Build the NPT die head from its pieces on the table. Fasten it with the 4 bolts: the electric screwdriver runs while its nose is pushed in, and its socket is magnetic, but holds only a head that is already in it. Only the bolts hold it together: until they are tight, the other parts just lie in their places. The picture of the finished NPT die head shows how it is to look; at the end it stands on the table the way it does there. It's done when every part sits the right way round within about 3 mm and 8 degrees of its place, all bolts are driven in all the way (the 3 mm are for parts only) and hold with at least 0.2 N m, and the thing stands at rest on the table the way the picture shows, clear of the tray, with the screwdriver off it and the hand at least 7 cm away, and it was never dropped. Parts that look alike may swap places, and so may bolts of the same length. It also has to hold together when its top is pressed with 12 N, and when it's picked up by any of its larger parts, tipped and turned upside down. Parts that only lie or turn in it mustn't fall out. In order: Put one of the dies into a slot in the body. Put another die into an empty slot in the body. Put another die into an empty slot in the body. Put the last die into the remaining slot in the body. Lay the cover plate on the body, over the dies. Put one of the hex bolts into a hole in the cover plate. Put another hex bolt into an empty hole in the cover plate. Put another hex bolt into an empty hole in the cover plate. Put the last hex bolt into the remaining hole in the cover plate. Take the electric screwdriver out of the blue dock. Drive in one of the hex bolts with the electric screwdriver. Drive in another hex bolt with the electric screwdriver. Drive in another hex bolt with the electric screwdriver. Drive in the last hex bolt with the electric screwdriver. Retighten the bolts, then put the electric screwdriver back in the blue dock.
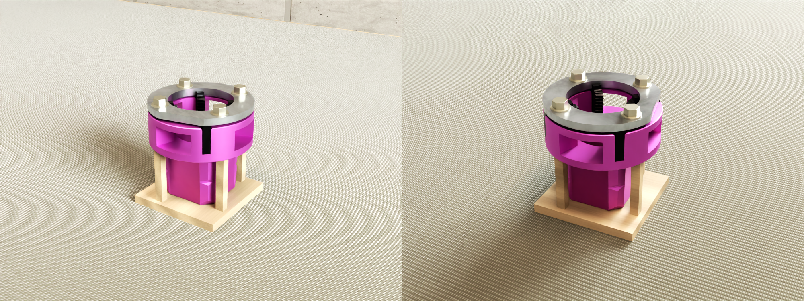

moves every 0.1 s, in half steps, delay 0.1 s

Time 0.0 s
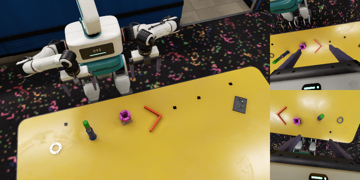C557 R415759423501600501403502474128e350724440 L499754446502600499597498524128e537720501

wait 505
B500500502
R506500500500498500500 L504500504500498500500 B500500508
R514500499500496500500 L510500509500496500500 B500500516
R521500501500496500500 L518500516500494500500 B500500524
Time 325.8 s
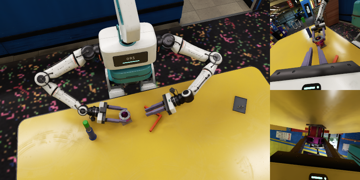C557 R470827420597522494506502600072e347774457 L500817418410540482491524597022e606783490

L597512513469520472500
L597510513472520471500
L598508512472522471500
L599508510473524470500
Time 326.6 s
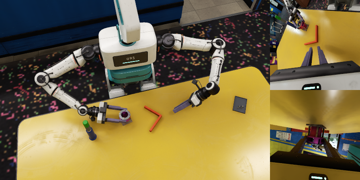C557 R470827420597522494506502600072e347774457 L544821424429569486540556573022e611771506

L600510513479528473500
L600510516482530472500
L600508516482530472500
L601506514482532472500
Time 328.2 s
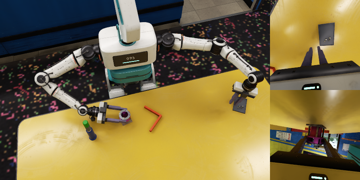C557 R470827420597522494506502600072e347774457 L638827437486599496593512466022e611767504

L581514512501532479500
L565524509501526482500
L547532502501518487500
L527534498501508493500
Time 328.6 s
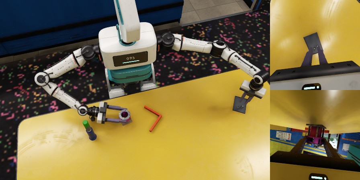C557 R470827420597522494506502600072e347774457 L655831440498600499584501445022e611768499

L513530498
L506524500500502497500
L501514499
hold
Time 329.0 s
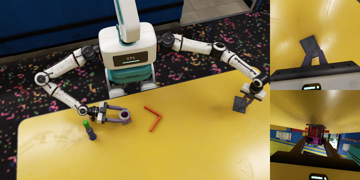C557 R470827420597522493506502600072e347774457 L657837440500600499582499443022e610770497

hold
hold
hold
hold
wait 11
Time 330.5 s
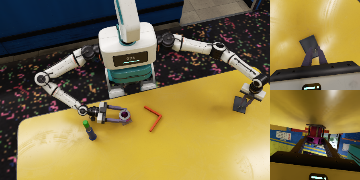C557 R470827420597522494506502600072e347774457 L657837440501600499582499443022e610770497

hold
hold
hold
hold
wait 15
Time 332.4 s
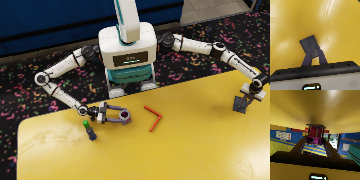C557 R470827420597522494506502600072e347774457 L657837440501600499582499443022e610770497

hold
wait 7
L500502500500500500494
L500504500
L499506499
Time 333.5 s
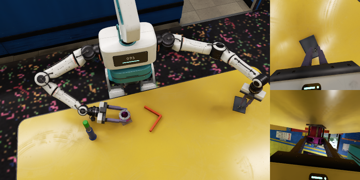C557 R470827420597522494506502600072e347774457 L657838440501600499582499443022e610770498

L499510499500500500504
L500514500
L500514500499502501500
L500510500
